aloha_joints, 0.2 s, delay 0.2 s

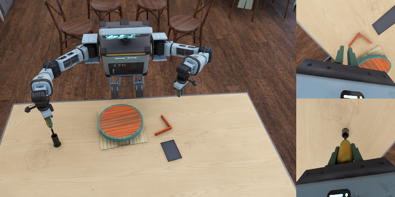R joints 125 47 -84 52 -93 102 -115, 617 -480 241, 0 1 -100, -87 -49 0, 35. L joints 133 64 -89 110 101 -101 -88, 462 339 256, 0 0 -100, 71 -71 0, 13. Torso joints 386. Base. Camera 1692 -21 1495, -69 8 -71, 10 100 3
[2.323, 1.119, -1.556, 1.918, 1.756, -1.760, -1.539, 0.12, 2.185, 0.821, -1.460, 0.903, -1.624, 1.773, -2.000, 0.31, 0.386, 0.000, 0.000, 0.000]

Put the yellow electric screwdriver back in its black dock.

[2.323, 1.119, -1.556, 1.918, 1.755, -1.760, -1.539, 0.12, 2.172, 0.822, -1.460, 0.906, -1.624, 1.759, -2.000, 0.19, 0.386, 0.000, 0.000, 0.000]
